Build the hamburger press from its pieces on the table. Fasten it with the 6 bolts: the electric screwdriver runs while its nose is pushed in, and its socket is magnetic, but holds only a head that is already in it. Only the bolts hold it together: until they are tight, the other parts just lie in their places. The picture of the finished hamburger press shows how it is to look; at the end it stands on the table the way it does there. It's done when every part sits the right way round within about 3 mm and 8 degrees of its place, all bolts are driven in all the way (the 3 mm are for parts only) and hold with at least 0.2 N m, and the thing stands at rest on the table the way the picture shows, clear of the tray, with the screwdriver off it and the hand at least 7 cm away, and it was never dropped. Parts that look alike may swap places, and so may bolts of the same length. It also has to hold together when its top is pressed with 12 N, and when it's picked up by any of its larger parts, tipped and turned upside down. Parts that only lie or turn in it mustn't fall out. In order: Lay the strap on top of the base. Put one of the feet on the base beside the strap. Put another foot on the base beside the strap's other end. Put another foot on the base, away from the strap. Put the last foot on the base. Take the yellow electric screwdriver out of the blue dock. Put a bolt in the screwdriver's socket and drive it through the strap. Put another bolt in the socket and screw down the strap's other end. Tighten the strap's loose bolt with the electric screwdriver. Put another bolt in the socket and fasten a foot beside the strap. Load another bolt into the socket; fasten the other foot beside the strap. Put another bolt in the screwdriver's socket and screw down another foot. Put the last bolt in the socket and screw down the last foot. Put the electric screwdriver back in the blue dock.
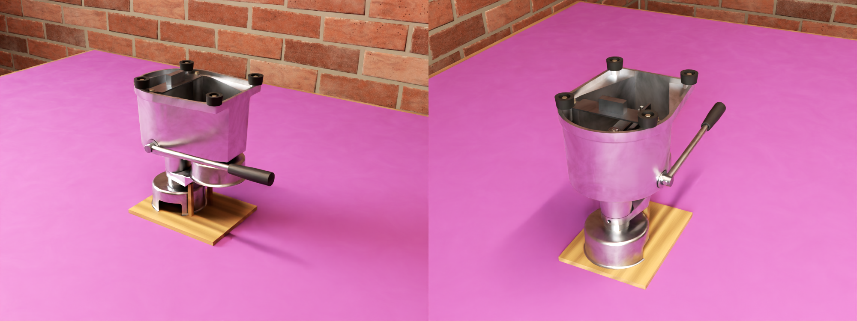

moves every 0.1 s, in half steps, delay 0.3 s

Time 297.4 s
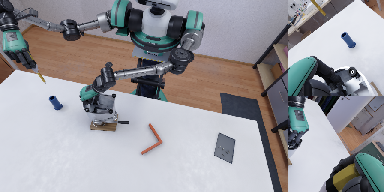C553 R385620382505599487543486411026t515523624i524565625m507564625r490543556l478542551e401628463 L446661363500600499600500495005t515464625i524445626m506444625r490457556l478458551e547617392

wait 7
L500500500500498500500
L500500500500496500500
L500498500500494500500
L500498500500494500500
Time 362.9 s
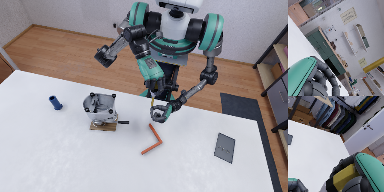C553 R519621352506599485561484422026t515523624i524565625m506564625r490543556l478542551e458636418 L517666352402481497496503600000t518459605i519447607m507455563r490457556l478458551e622685437

R499516504500484500500
R499506502500492500500
hold
hold
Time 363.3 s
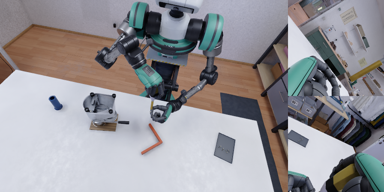C553 R518628352510599487577484438026t515523624i524565625m506564625r490543556l478542551e457641421 L517666352402481497496503600000t518459605i519447607m507455563r490457556l478458551e622685437

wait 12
R499498502
R501504503
R501508503
R499512502
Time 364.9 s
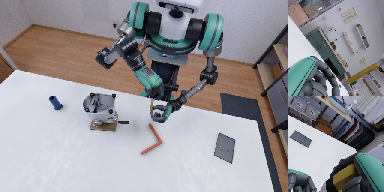C553 R518629352511599487579484440026t515523624i524565625m506564625r490543556l478542551e457642421 L517666352402481497496503600000t518459605i519447607m507455563r490457556l478458551e621685437

R499512502
R497512501 L499498502
R498510499
hold
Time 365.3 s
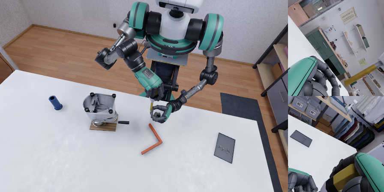C553 R518631352511599487579484440026t515523624i524565625m506564625r490543556l478542551e457643422 L517666352402481497496503600000t518459605i519447607m507455563r490457556l478458551e621685437

R500498500
hold
hold
hold
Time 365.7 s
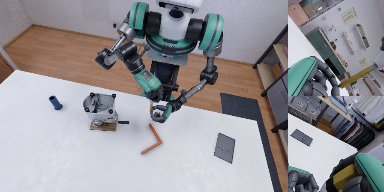C553 R518634352511599487579484440026t515523624i524565625m506564625r490543556l478542551e456644423 L516666352402482497496503600000t517459605i519447607m507455563r490457556l478458551e622685437

hold
hold
R499494502
R499492502
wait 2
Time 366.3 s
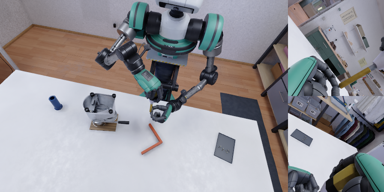C553 R518634352510599487579484440026t515523624i524565625m506564625r490543556l478542551e457644422 L516666352402481497496503600000t517459605i519447607m507455563r490457556l478458551e622685437

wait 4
R500494500
R500488500
R500480500
R502478501
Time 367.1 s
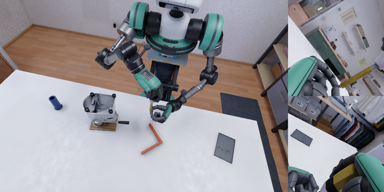C553 R518633352510599487579484440026t515523624i524565625m506564625r490543556l478542551e456644422 L516666352402481497496503600000t517459605i519447607m507455563r490457556l478458551e622685437

R501480503
R499488502
hold
hold
